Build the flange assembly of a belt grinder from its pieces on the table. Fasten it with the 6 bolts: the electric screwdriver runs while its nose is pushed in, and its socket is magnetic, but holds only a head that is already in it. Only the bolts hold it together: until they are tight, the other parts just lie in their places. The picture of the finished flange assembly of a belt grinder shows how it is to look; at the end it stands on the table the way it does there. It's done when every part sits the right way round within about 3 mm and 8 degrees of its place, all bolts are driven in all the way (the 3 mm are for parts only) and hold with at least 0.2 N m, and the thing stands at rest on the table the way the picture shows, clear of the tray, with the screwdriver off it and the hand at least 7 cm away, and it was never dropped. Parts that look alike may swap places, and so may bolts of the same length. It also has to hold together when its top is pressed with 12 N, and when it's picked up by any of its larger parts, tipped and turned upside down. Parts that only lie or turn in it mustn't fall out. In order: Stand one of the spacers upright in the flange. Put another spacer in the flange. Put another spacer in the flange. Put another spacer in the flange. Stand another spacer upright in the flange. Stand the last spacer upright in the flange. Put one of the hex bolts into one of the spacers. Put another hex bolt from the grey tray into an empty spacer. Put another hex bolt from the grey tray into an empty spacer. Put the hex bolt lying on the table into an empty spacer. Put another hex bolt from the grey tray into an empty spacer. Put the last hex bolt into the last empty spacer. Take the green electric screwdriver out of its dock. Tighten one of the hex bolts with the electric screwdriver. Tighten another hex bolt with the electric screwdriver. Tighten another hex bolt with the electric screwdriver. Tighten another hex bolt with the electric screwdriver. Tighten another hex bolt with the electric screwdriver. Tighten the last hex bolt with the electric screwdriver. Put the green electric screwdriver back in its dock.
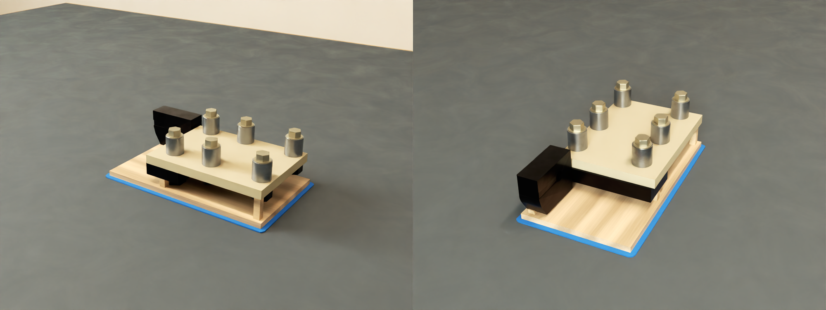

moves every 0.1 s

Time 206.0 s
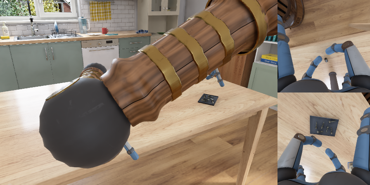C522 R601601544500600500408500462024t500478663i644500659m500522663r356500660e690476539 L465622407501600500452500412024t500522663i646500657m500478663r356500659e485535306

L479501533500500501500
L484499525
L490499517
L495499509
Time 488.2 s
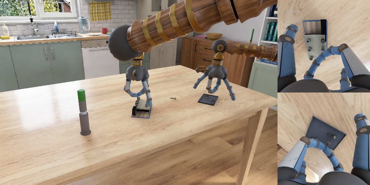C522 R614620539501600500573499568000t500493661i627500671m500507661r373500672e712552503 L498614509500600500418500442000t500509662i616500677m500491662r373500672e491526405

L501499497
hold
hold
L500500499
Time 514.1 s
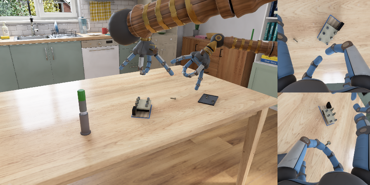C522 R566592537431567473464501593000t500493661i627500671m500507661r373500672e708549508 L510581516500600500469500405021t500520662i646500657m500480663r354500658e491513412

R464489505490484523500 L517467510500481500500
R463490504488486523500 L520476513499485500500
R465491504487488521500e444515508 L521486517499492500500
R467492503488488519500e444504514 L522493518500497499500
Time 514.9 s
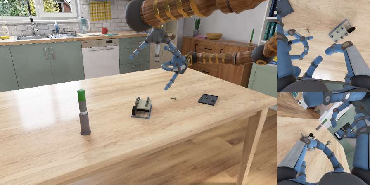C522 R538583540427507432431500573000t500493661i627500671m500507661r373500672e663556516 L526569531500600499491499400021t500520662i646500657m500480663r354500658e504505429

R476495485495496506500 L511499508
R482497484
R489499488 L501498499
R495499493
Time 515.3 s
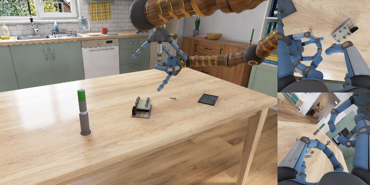C522 R530582535430500429429500570000t500493661i627500671m500507661r373500672e654557515 L529569533500600500491500400021t500520662i646500657m500480663r354500658e506505431

hold
L500500498500499500500
hold
L500499498
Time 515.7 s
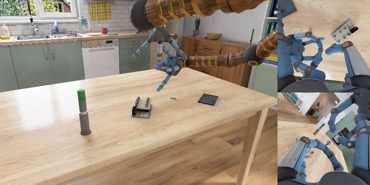C522 R530582534430500429429500570000t500493661i627500671m500507661r373500672e654557515 L529569533500600500492500400021t500520662i646500657m500480663r354500658e506505431

hold
R501499498
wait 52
Rt500501500
hold
hold
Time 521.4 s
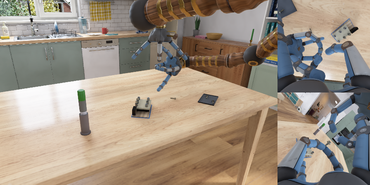C522 R530582534430500429429500570000t500493662i627500671m500507661r373500672e654557515 L529569533500600500492500400021t500520662i646500657m500480663r354500658e506505431

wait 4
L501501499
L503507500
L504513501
L504515502
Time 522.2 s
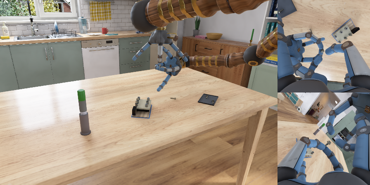C522 R530582534430500429429500570000t500493662i627500671m500507661r373500672e654557515 L530572534501600500492500400021t500520662i646500657m500480663r354500658e508507432

L504514502
L504512500
L502509499
L501506498
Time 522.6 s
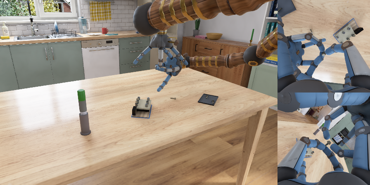C522 R530583535430500429429500570000t500493662i621500674m500507661r373500672e654557515 L531577535501600500492500400021t500520662i646500657m500480663r354500658e509509432

L501503498500500501500
hold
hold
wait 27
L500501499
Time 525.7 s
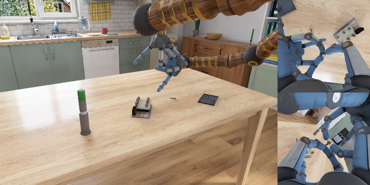C522 R530583534430499429429500570000t500493662i619500675m500507661r373500672e654557515 L531578535501600500492501400021t500520662i646500657m500480663r354500658e509510432

hold
Lt500496500m500505500
hold
Lt500496500m500505500
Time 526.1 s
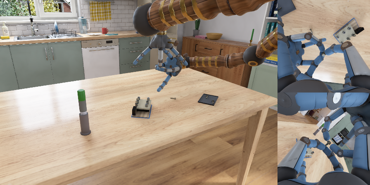C522 R530583535430499429429500570000t500493662i620500675m500507661r373500672e654557515 L531578535501600501492501400016t500518662i646500657m500482663r354500658e509510432

Lt500495500m500505500
L501502498m500505500
Lt500495500m500505500
Lt500500499i499500501m500502498
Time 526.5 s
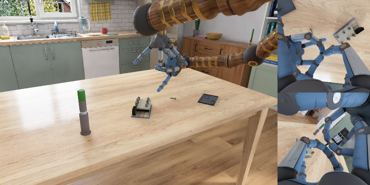C522 R530583535430499429429500570000t500493662i620500675m500507662r373500672e654557515 L531578535501600501492501400007t500513663i646500657m500487664r354500658e509510432

Rt500502499m501496497 Lt500499498i495500504m500504496r505500504
Li493500506r508500506
Lt500497498i492500506m500504497r508500506
L501501498i492500506m500504498r508500506
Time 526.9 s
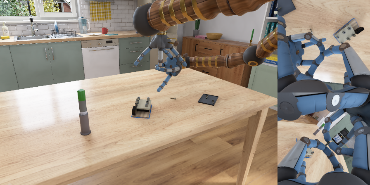C522 R530583534430499429429500570000t500493662i619500675m500507662r373500672e654557515 L531578535501600501492501400006t500513662i640500662m500488662r361500663e509510432

Li492500506r506500504
Li493500505r506500504
Li493500505r506500504
Li494500504
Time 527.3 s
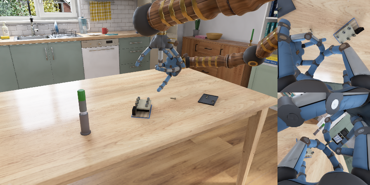C522 R530583534430499429429500570000t500493662i619500675m500507662r373500672e654557515 L531578535501600501492501400005t500513662i632500668m500488662r368500667e509510432

Lr504500503
Lr503500503
hold
Lr502500501
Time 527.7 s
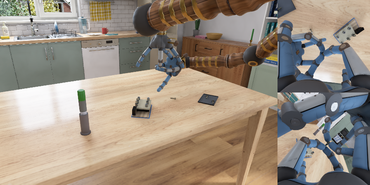C522 R530583534430499429429500570000t500493662i619500675m500507662r373500672e654557515 L531578535501600501492501400005t500513662i628500671m500488662r371500671e509510432

Lr501500500
Li499500500m500503498
hold
hold
Lr501500500
hold
hold
Rm501496497
hold
Lt500497498
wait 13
Rm502496497
Lm500503499
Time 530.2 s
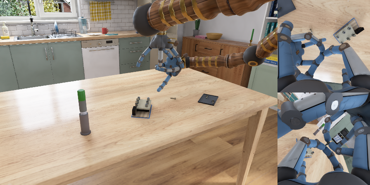C522 R530583534430499429429500570000t500493662i619500675m500507662r373500672e654557515 L531578535501600501492501400005t500513662i627500671m500488662r374500671e509510432

hold
Rm501496497
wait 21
Ri506500497
Rt500501499i503500498m500498498 L501501498m501502499
R499497498t500499500i500500499m500501500 L501500498
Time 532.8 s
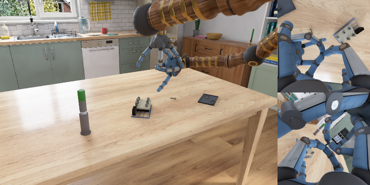C522 R530583534430499429429500570000t500493662i619500675m501507662r373500672e654557515 L531578535501600501492501400005t500513662i627500671m500488662r374500671e509510432

R499500498i501500500 L501498498
R499504498t500498500i501500500m500502500 L500494498
R504505502t500498500m500503500 L499486497t500496497m501503498e501490503
R510502508501500499500t500499500m500501500 L497479496
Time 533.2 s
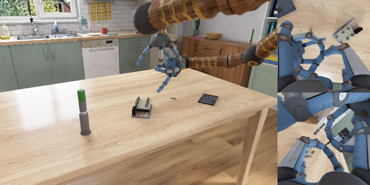C522 R530584535430500429429500570000t500490662i620500675m501509662r373500672e653557515 L531575535500600500492500400003t500512661i627500671m501489662r374500671e509508432

R517500514502500498500t500495500i504500498m500506500r497500498 L492482491t500497498m500503499
R522500517504498496500t500494500i515500491r489500493 L485490483t500498499m499504497
R518501515510493491500i519500488m500506501r485500490e493472523 L477498474500502500500
R511503507517487486500i518500488r486500490 L471505466500504500500
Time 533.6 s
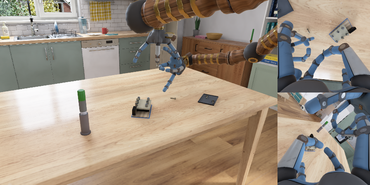C522 R538585542433510426426500567011t500485662i631500668m501515662r364500666e655551520 L525570529499600500491500400002t500511662i627500671m500490662r374500671e501507426

R505504501523482482500i512500491r491500492 L473515463500507500500e474512470
R503505498528480481500i508500494r495500495 L481526465499511499500
R503507498531478483500i505500496m499500500r497500497 L487533469499515499500m500503498
R504510497531477485500r497500497e471456518 L490537471500516500500
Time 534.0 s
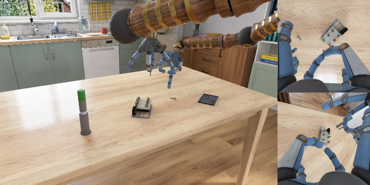C522 R541590542463553424410499543013t500484662i645500658m500516663r359500662e647533530 L515581514500600500475500403002t500512662i627500671m500490662r374500671e491515412

R504512497530475489500i501500499r497500497 L490537471500516500500
R504514498528473493500r497500497 L491537471499516500500m501503498e491517477
R504517497526471496500r497500497 L492535473499514500500
R505519497524470498500i502500498r497500497e480481502 L493530476500512500500
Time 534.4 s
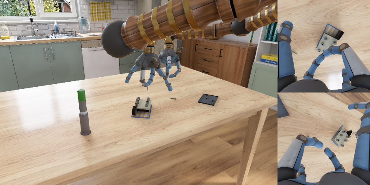C522 R544598543497584446400499504013t500484662i644500659m500516663r361500664e639520534 L511598502500600500453500412002t500512662i627500671m500490662r374500671e487523401

R506521498521469501500r497500497 L495523481500510500500
R506522498519468504500 L497516486500507500500t500498499r500500501
R507524497518469506500i503500497r495500496e504497502 L498508492500504500500t500497498i497500502m500504498r503500502
R507523498518469508500r494500495 L500503497i494500504r505500503
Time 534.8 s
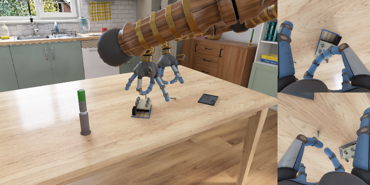C522 R547609543511596475410499457013t500484662i644500660m500516663r363500665e639516536 L510605496500600500443500418001t500510661i627500671m501490661r373500671e485527395

R507520498516471509500 Li493500504m500505497r508500504
R506517498512475510500r495500496 Li493500504m499506496r507500504
R505514498509481508500r495500496e516503502 Li495500502r506500503
R503510499506487506500r495500496 Li496500502
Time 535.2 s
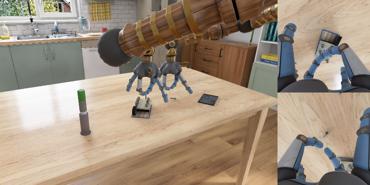C522 R550618544503600497433500426013t500484662i644500660m500516663r358500661e647517537 L510606497500600500443500418000t500510661i619500676m500491662r382500676e485527395

R501504499503492504500r496500497 Li497500501
Lr502500501
hold
R501499499
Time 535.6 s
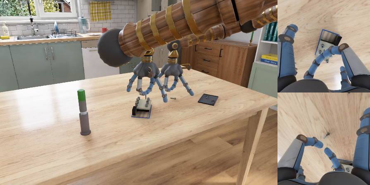C522 R550619544499600500439500421013t500484662i644500660m500516663r355500658e650517537 L510606497500600500443500418000t500510661i616500677m500491662r384500677e485527395

hold
hold
hold
Lm500505496
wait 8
Lt500497498
hold
hold
hold
hold
hold
hold
Lm501505496
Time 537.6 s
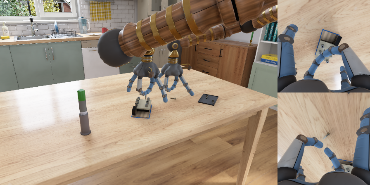C522 R550619544499600500438499421013t500484662i644500660m500516663r355500658e650517537 L510606497500600500443500418000t500510661i616500677m500491662r385500677e485527395

hold
hold
hold
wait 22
Lm500505497
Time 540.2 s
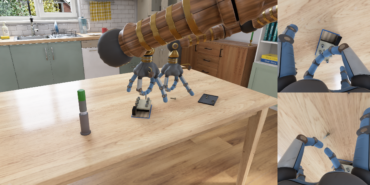C522 R550619544499600500438499421013t500484662i644500660m500516663r355500658e650517537 L510606497500600500443500418000t500510661i616500677m501491662r385500677e485527395

hold
hold
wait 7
Lm499505496
hold
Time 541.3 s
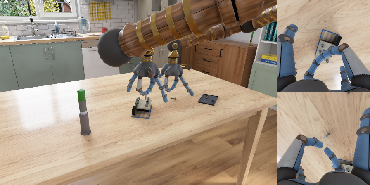C522 R550619544499600500438499421013t500484662i644500660m500516663r355500658e650517537 L510606497500600500443500418000t500510661i616500677m501491662r385500677e485527395

hold
hold
Lm500505496
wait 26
Lm501505496
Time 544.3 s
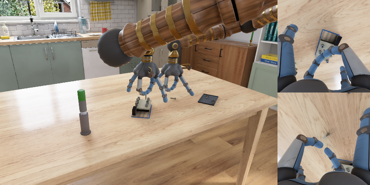C522 R550619544499600500438499421013t500484662i644500660m500516663r355500658e650517537 L510606497500600500443500418000t500510661i616500677m501491662r385500677e485527395

hold
hold
hold
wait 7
Lm500505497
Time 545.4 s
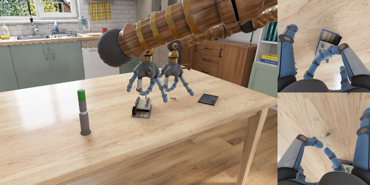C522 R550619544499600500438499421013t500484662i644500660m500516663r355500658e650517537 L510606497500600500443500418000t500510661i616500677m501491662r385500677e485527395

hold
hold
Lt500496498
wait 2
Lm500506495
hold
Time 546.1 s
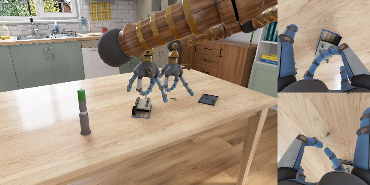C522 R550619544499600500438499421013t500484662i644500660m500516663r355500658e650517537 L510606497500600500443500418000t500510662i616500677m501491662r385500677e485527395

hold
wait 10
Lm499506495
hold
hold
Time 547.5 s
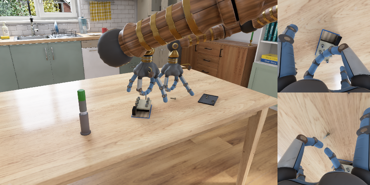C522 R550619544499600500438499421013t500484662i644500660m500516663r355500658e650517537 L510606497500600500443500418000t500510662i616500677m501491662r385500677e485527395

hold
Lm500506496
hold
hold
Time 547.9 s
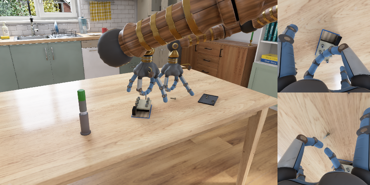C522 R550619544499600500438499421013t500484662i644500660m500516663r355500658e650517537 L510606497500600500443500418000t500510662i616500677m501491662r385500677e485527395

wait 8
R500500499 L501502499501500499500
L502507500
L503511501502500499500e504504502
R500499499 L503512501
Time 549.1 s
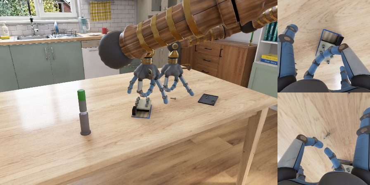C522 R550619544499600500438499421013t500484662i644500660m500516663r355500658e650517537 L511609497501600501443502418000t500510662i616500677m501491662r385500677e486529395

L501510500
R500499499 L501508499
L500504499
L500502499
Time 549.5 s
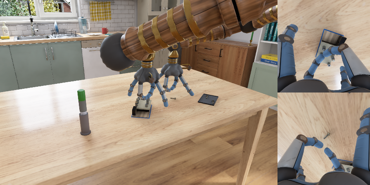C522 R550619544499600500438499421013t500484662i644500660m500516663r355500658e650517537 L511613498501600502443502418000t500510662i616500677m501491662r385500677e487530395

hold
L500500498
hold
L501500498
hold
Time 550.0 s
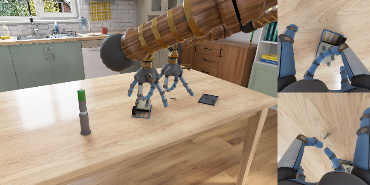C522 R550619544499600500438499421013t500484662i644500660m500516663r355500658e650517537 L511613498501600502443502418000t500510662i616500677m501491662r385500677e487531395

hold
L500499500
hold
hold
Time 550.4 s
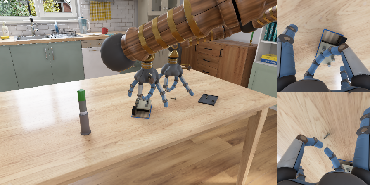C522 R550619544499600500438499421013t500484662i644500660m500516663r355500658e650517537 L511613498501600502443502418000t500510662i616500677m501491662r385500677e487531395

L499500499
hold
L500500498m499506496
hold
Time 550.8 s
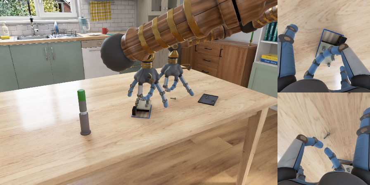C522 R550619544499600500438499421013t500484662i644500660m500516663r355500658e650517537 L511613498501600502443502418000t500510662i616500677m501491662r385500677e487531395

L501500498t500497499m499504498r499500500
Lt500498498i505500498r495500498
L501499499i507500497r492500496
R502504498500499500500 Lt500498498i508500496m500504497r492500496
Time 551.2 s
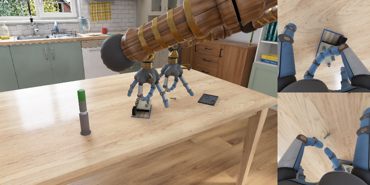C522 R550619544499600500438499421013t500484662i644500660m500516663r355500658e650517537 L511614498501600502443502418000t500510662i621500675m500492662r379500675e487531395

R503510497500497500500 Li506500497r494500496
R505517496501495500500 L500500499i505500497r496500498
R506520496501494500500 L499500499r497500498
R505520497500495500500
